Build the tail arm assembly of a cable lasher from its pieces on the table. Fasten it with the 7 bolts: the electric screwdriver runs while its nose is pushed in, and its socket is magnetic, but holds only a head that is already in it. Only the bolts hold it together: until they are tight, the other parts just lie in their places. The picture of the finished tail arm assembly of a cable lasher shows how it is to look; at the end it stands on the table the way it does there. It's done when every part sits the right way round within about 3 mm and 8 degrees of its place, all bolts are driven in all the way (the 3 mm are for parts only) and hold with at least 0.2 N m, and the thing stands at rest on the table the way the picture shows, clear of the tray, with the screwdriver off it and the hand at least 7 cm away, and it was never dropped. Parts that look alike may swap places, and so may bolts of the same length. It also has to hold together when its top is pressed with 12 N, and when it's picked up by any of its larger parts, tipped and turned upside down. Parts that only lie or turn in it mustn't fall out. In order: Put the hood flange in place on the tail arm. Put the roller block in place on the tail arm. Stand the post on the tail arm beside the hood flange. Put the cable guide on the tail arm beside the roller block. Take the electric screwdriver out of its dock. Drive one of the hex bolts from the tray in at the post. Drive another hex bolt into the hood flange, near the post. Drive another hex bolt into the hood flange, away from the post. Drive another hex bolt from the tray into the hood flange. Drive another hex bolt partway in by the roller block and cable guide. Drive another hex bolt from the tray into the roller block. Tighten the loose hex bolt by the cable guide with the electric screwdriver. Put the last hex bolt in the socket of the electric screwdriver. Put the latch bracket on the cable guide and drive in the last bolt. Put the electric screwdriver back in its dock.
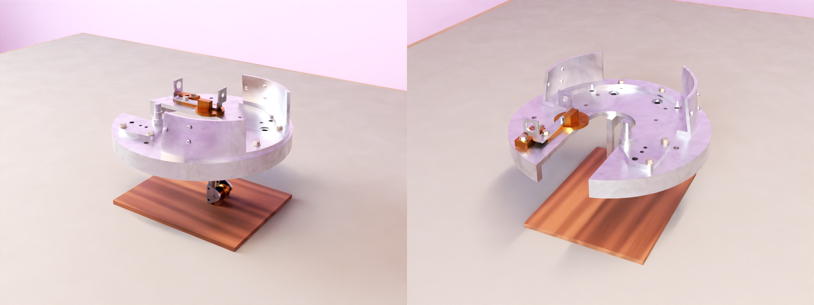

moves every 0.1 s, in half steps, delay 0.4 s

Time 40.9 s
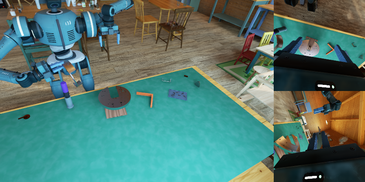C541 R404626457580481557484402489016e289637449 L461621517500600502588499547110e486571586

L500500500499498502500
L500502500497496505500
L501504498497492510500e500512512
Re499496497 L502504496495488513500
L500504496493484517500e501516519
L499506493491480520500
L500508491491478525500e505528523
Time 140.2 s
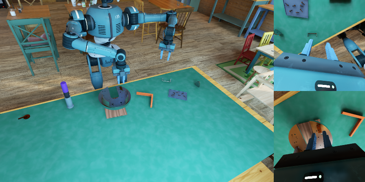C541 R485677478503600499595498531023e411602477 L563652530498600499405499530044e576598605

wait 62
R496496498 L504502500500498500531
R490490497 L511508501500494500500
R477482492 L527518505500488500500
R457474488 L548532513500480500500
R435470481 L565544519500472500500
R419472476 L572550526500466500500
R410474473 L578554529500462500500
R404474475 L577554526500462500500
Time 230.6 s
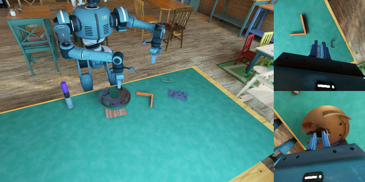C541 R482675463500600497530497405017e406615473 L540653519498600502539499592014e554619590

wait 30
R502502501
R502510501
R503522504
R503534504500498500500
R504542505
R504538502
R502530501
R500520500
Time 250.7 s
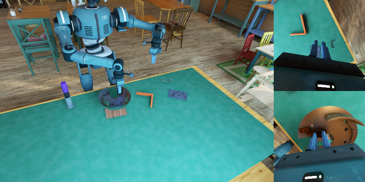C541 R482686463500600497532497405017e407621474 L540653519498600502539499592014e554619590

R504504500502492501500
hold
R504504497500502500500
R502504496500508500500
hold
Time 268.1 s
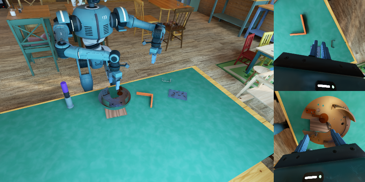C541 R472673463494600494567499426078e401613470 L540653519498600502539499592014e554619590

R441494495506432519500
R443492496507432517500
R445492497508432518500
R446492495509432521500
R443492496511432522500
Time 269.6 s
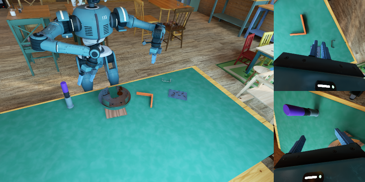C541 R425666460466592481540532586100e372601465 L540653519498600502539499592014e554619590

R443490496523442529500
R447490496523446529500e475472509
R454492497522454523500
R469494499516468516500
R482498499509482509500
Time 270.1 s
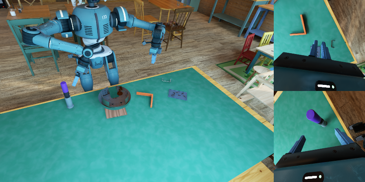C541 R409664459456587477481516597100e364594466 L539653519498600502539499592014e554618590

hold
R498500499501498503500
hold
hold
hold
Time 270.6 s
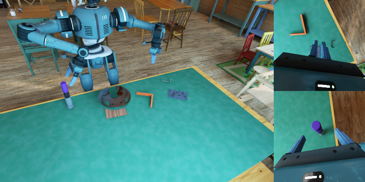C541 R399662458450583474450498587100e358590468 L540653519498600502539499592014e554618590

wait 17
R500500500500500500460
R501506498500500500460
R498514495500500500460
R493528492500500500468
R486540488
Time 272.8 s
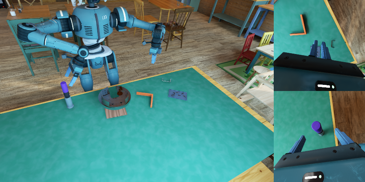C541 R399662458450582474450497587099e358590468 L540653519498600502539499592014e554618590

R481548485
R477548483
R478544486
R479540488
R484530491
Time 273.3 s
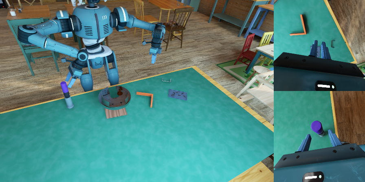C541 R398669456450582474450497587055e358592468 L540653519498600502539499592014e554618590

R488522493
R492514493
R493508496
R496504498
hold
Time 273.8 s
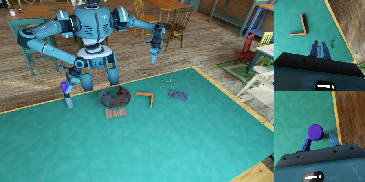C541 R393679453450582474450497587054e355598468 L540653519498600502539499592014e554618590

hold
hold
hold
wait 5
R500500500500500500460
R500500500500500500460
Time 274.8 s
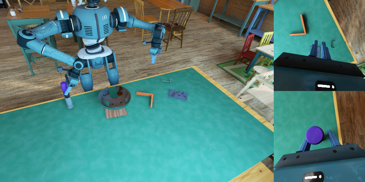C541 R391680452450582474450497587054e354599468 L540653519498600502539499592014e554618590

R500500500500500500460
R500500500500500500460
hold
hold
hold
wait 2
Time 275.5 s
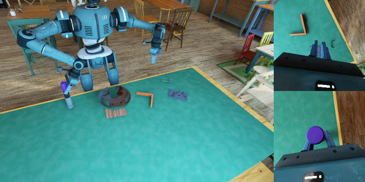C541 R391680452450582473450498587035e354599468 L540653519498600502539499592014e554618590

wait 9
R500494500
R502484501
R502468501
R503452499
R499440497e489466508
R499432497
R498424499
R502422501
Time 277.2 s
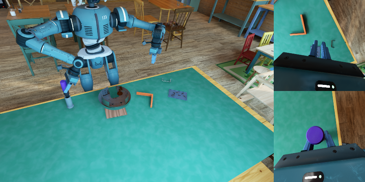C541 R392676452450583474450497587035e354597468 L540653519498600502539499592014e554619590

R506422501500498500500
R517426502501492498500
R538434502504478497500
R560446499507466495500
R582458497508456493500
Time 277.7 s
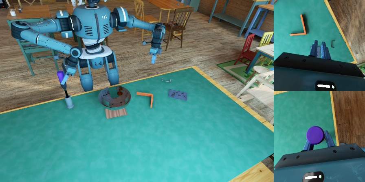C541 R392658452450583474450497587035e350589471 L540653519498600502539499592014e554619590

R596468496508448493500e544476495
R599470497506444494500
R597468498503444495500
R597468498501444494500
R598470497498444495500
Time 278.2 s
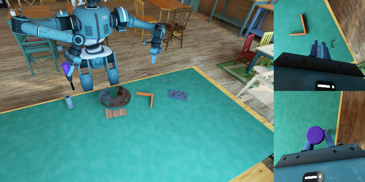C541 R406644451462586466428496569035e353582472 L540653519499600502539499592014e554619590

R597474498497444496500
R598476501495444497500e541488500
R599480502492444498500
R602480501489446499500
R597480503487452499500
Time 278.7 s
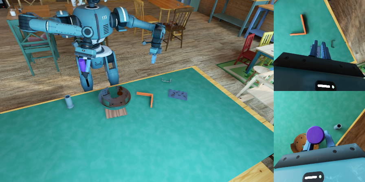C541 R432636450487588454403498524035e364577471 L540653519499600502539499592014e554619590

R583480502487458499500
R558486502491470500500
R532492499496484500500
R513496498498494499500
hold
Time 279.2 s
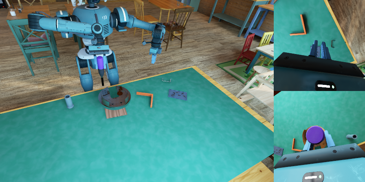C541 R459631450511584447403498477035e377576470 L540653519498600502539499592014e554619590

hold
hold
hold
hold
L503502495498502499500
L507506488495504497500
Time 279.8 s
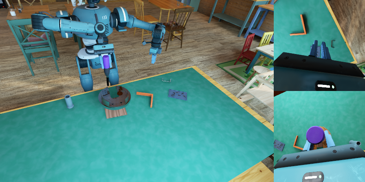C541 R465630450517582446406498466035e381576471 L540653519498600502539499592014e554619590

L513510480490508492500
L520512472487510491500
L525514463484514487500
L532516454480520482500e501498498
L538516448478524477500
L543514442477528471500
L546512436475534466500e498500499
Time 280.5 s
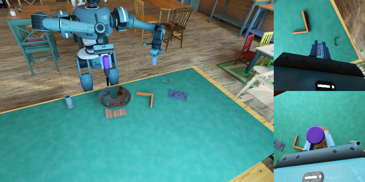C541 R465630450517582446406497467035e381576471 L542655515503600496543503590014e554619589

L549508431474542461500
L551500428475548454500
L548496426477552446500e500504500
L541490425479558438500
L530484425481564430500
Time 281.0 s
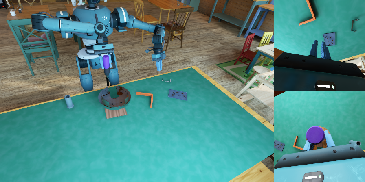C541 R465629450517582446406497467035e381576471 L553660502521594474564506576014e554620588

L514480428484570425500e500502500
L496480432490576419500
L478480436493580412500
L459484441495582406500
L441484449495586397500
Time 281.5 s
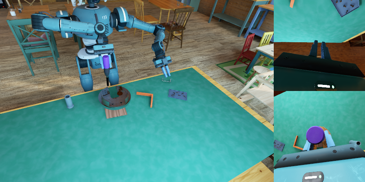C541 R465630450517582446406497467035e381576471 L565659483542570442590477537014e553621588

L431484460498588387500
L425486470497588380500
L427494483496586379500
L431508497496584379500
L438522509496582379500
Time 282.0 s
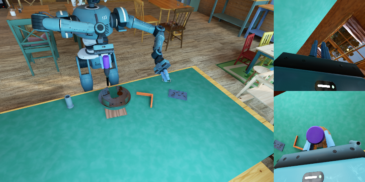C541 R465630450517582446406497467035e381576471 L560655466529534410549414483014e553622587

L445540522496582382500
L458556534498582387500
L475568546500582393500e501490489
Re499494502 L493576555503582399500
L511578563507582404500
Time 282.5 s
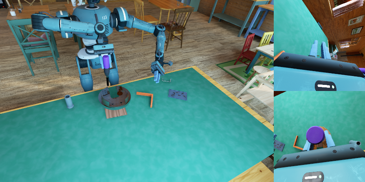C541 R465630450517582446406497467035e381576471 L542653461482525405433427493014e553620584

L528576570511580413500
L542572573515576422500
L553564574520572431500
L561552572522566439500e499496493
L565540570524562447500
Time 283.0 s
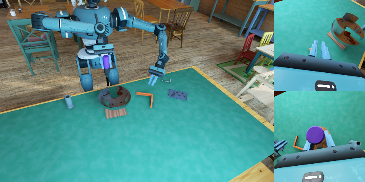C541 R465629450517582446406498467035e381575471 L535671473458559431419509557014e554617582

L566530566525556454500
L563520560524548461500
L556514556524542468500
L550506546522534473500e500498496
L543504537519528478500
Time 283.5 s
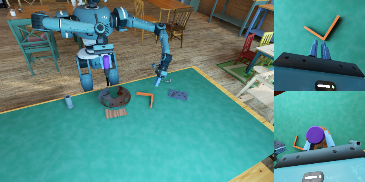C541 R465630450517582446406497467035e381575471 L548687493472591469483527595014e554615580

L534500530516520484500
L525498521513514489500
L514498512507508495500
hold
L501500503
